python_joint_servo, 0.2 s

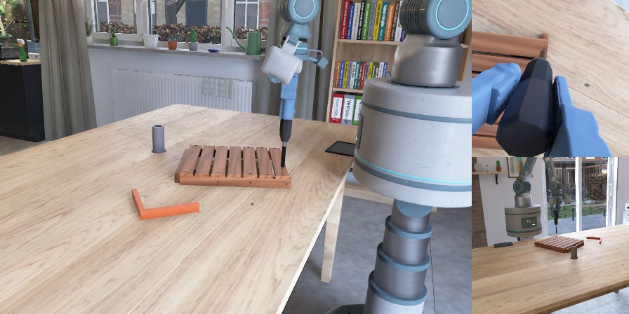R joints -34 25 139 -2 14 23, 327 195 201, 3 1 -100, -22 97 1, 29. Torso joints 285. Base. Camera 65 1122 405, 37 -87 -32, -92 -40 3
arm.servo_j([-0.590, 0.442, 2.431, -0.043, 0.238, 0.395])
arm.gripper.move(0.029)
torso.move(0.285)
base.move(0.000, 0.000, 0.000)

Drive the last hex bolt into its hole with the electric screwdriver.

arm.servo_j([-0.592, 0.447, 2.434, -0.059, 0.229, 0.412])
arm.gripper.move(0.000)
